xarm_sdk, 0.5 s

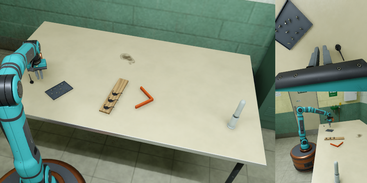R 471 417 72, 0 0 -100, -79 61 0, 12. Base. Camera -185 -755 1199, 59 39 -71, 59 -80 5
arm.set_servo_cartesian([471.2, 416.9, 72.3, -179.8, 0.2, -127.6])
arm.set_gripper_position(89)
base.move(0.0, 0.0, 0.0)

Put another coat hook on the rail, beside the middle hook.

arm.set_servo_cartesian([445.5, 481.8, 70.4, -179.8, 0.0, -114.3])
